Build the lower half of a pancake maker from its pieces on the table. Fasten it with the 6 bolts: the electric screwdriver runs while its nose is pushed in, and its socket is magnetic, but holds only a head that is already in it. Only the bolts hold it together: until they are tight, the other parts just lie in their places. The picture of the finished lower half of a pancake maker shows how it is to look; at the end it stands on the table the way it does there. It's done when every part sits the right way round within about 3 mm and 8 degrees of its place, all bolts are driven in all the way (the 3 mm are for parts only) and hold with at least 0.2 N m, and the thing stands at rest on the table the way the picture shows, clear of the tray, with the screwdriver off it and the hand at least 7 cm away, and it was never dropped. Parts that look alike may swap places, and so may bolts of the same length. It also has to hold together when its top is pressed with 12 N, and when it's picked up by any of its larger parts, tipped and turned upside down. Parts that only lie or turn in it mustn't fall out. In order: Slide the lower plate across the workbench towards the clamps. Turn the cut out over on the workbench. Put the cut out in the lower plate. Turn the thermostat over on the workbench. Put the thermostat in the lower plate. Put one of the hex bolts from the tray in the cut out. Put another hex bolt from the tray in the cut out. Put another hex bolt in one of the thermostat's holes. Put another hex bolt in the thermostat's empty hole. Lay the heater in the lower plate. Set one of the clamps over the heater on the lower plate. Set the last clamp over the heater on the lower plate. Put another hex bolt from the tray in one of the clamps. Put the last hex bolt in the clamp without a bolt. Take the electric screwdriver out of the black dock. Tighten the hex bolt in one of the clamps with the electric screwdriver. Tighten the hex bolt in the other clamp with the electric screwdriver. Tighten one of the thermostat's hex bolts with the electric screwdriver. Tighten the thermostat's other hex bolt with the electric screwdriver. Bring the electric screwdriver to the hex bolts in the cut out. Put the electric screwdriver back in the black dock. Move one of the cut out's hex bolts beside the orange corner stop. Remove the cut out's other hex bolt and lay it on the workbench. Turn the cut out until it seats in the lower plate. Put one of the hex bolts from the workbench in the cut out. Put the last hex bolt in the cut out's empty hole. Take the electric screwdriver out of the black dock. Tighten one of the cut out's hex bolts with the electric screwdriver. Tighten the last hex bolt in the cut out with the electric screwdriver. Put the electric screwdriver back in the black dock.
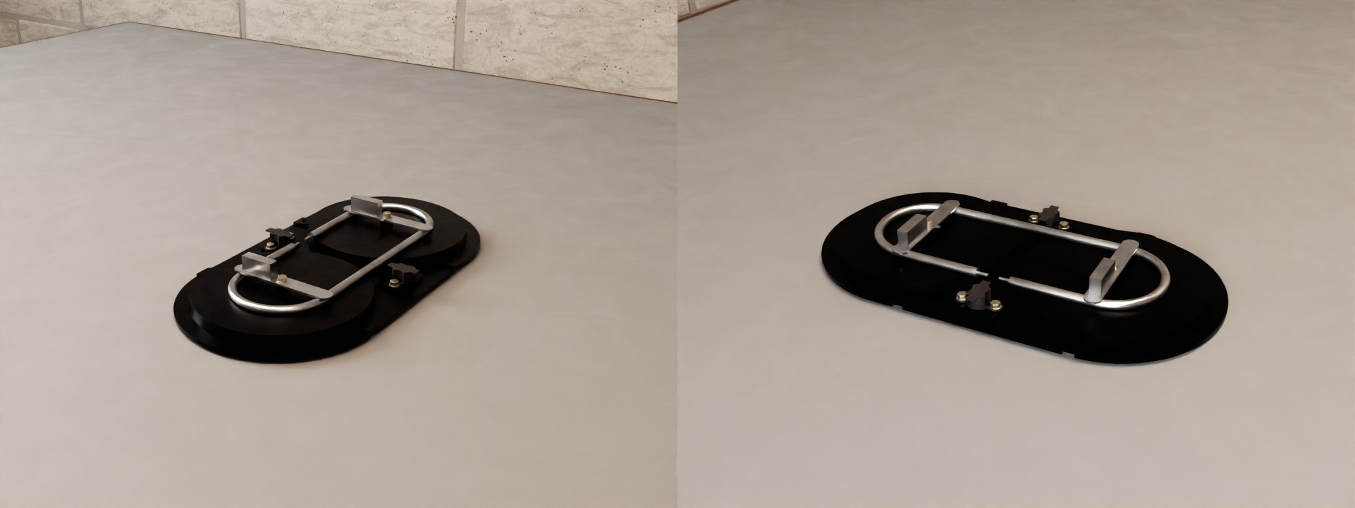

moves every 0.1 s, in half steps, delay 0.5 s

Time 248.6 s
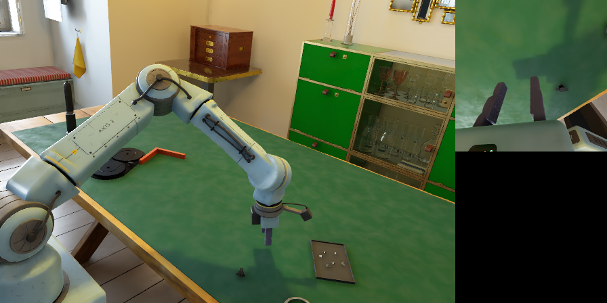C524 R538645434512599502514501401042e463555456

R494500495505466492500
R492500495505464492500
R492498495505466492500
R492500497507466493500
R492500495507464493500
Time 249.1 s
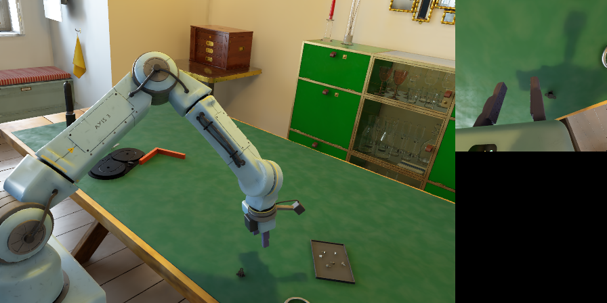C524 R536645433519598510546500411042e464547449

R493500493507464495500
R494498495509464495500
R494500495509466495500
R492500495508464497500
R492498495508464497500
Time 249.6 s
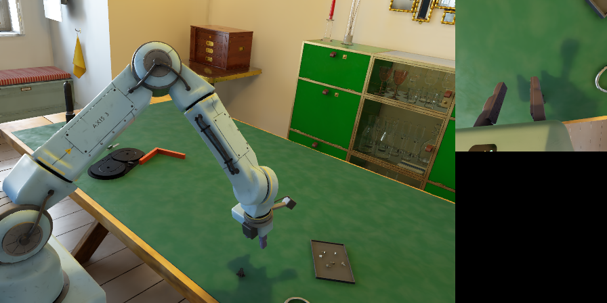C524 R534645431521595522573500432042e467540437

R494500495508464497500
R494500495508464497500
R492500495508464497500
R492500495508466499500
R492500495510466499500
